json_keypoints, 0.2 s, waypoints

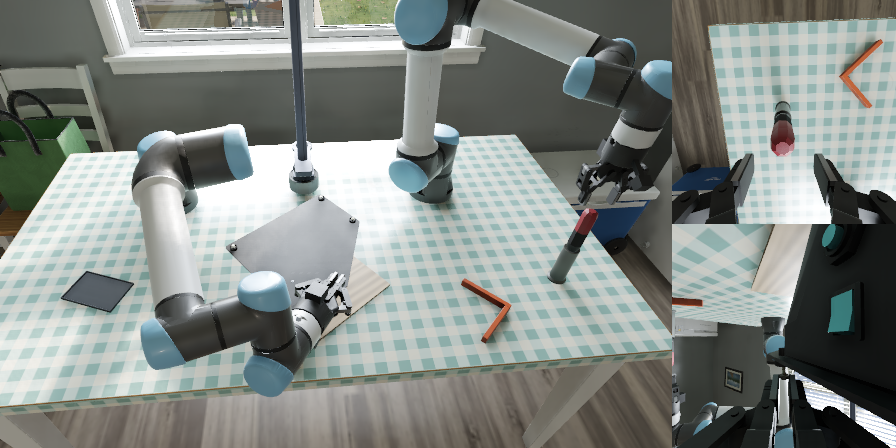R 577 52 931, -85 48 -23, -49 -87 0, 8. L 469 662 1040, -1 -1 -100, -4 -100 1, 60. Camera 1165 -8 1638, -74 7 -67, 9 100 1
{"right": {"points": [678.3, -5.6, 958.7, 583.6, 63.9, 930.5, 569.7, 39.3, 930.6]}, "left": {"points": [469.6, 662.3, 1160.3, 467.2, 621.6, 1040.5, 470.0, 701.7, 1040.0]}}

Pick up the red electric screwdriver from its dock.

{"right": {"points": [678.3, -5.7, 957.8, 583.2, 63.2, 929.5, 570.1, 39.9, 929.6]}, "left": {"points": [469.3, 662.4, 1160.3, 467.1, 621.7, 1040.5, 469.9, 701.8, 1040.1]}}
